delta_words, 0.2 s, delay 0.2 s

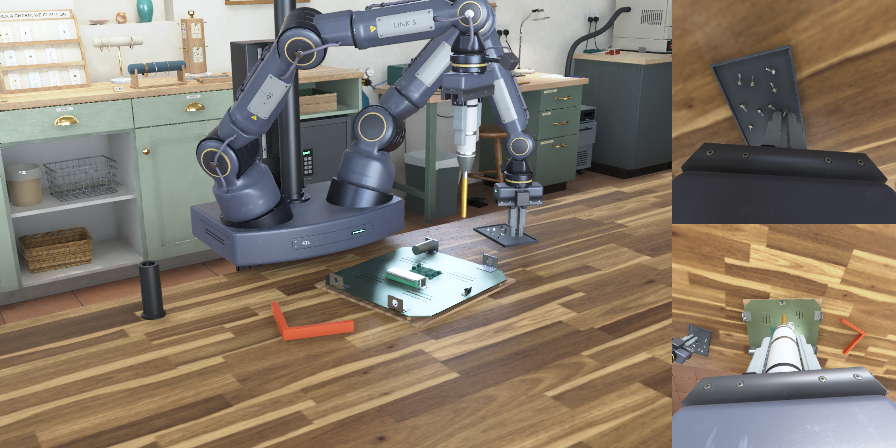R 239 278 1376, 0 100 0, -67 0 -75, 35. L 438 599 1765, 0 100 0, 100 0 6, 8. Base. Camera 614, -1 31 95, 100 2 0

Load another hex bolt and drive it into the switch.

R up 1 close 35 L down 1 tipaway 0 close 8 B500500500
